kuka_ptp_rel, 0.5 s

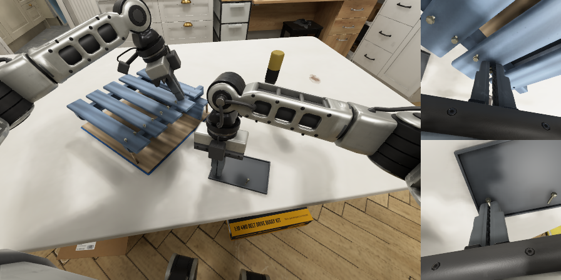R joints 73 8 -84 90 -96 94 88, 358 44 17, -19 2 -98, -10 -99 0, 2. L joints 73 42 -62 83 87 -88 -37, 533 187 106, 10 -33 -94, 96 26 1, 6. Torso joints 301. Base. Head 11 49. Camera 117 15 411, 65 13 -75, 19 -98 0

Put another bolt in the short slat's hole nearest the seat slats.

R: PTP_REL {A1 2.36, A2 0.06, A3 0.44, A4 2.04, A5 -0.26, A6 1.18, A7 -1.87}
R: GRIP(0.0)
L: PTP_REL {A1 0.00, A2 -0.22, A3 -0.03, A4 -0.56, A5 0.27, A6 -0.25, A7 -0.20}
L: GRIP(0.2)
